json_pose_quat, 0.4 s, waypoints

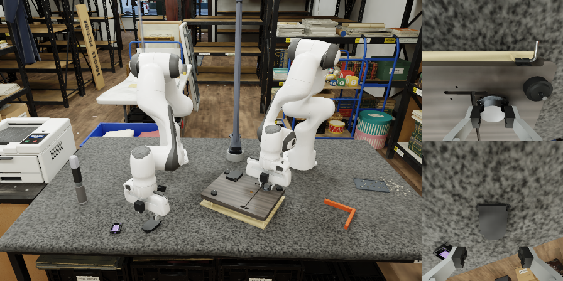R 598 -373 71, 0 0 -100, 49 87 0, 68. L 397 124 79, 0 -1 -100, 50 87 -1, 29. Camera 1585 -92 879, -90 -3 -44, -3 100 0
{"right": {"position": [0.598, -0.373, 0.071], "rotation": [0.001, -0.254, -0.967, -0.002], "gripper": 0.068}, "left": {"position": [0.397, 0.124, 0.079], "rotation": [0.002, 0.259, 0.966, -0.005], "gripper": 0.029}}

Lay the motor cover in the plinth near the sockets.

{"right": {"position": [0.598, -0.372, 0.072]}, "left": {"position": [0.397, 0.124, 0.074], "rotation": [0.003, 0.259, 0.966, -0.006], "gripper": 0.000}}
